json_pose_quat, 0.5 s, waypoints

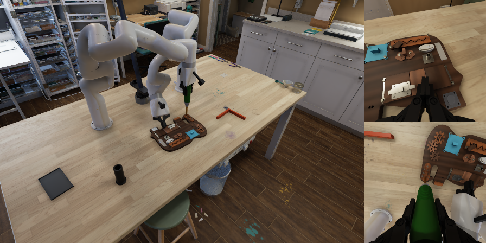R 341 105 203, 1 -1 -100, 14 -99 1, 37. L 343 -79 46, 73 -26 -63, -33 -94 1, 0. Camera 1099 -630 826, -57 53 -63, 66 75 2
{"right": {"position": [0.341, 0.105, 0.203], "rotation": [0.004, 0.997, 0.073, 0.006], "gripper": 0.037}, "left": {"position": [0.343, -0.079, 0.046], "rotation": [0.074, 0.891, -0.151, 0.421], "gripper": 0.000}}

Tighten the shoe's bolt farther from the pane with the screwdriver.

{"right": {"position": [0.341, 0.105, 0.199], "rotation": [0.002, 0.997, 0.071, 0.005], "gripper": 0.000}, "left": {"position": [0.342, -0.078, 0.037], "rotation": [0.073, 0.894, -0.153, 0.415]}}
